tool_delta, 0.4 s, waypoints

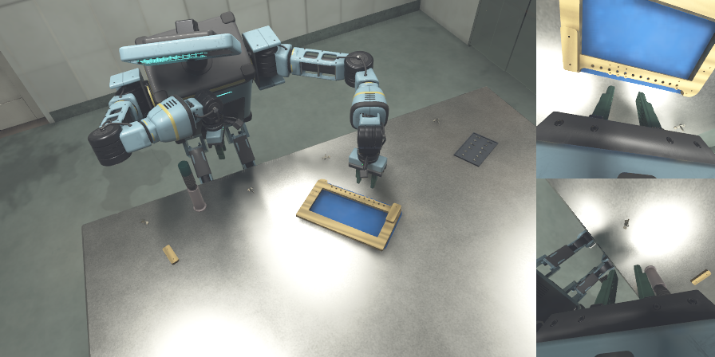R -281 1000 1013, 0 100 -1, -1 -1 -100, 30. L 195 1109 922, 0 100 0, -86 0 51, 39. Base. Camera 1197, -9 75 66, 99 12 0

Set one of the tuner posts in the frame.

R501501501500500500500 L501499501500500500500 B469488500
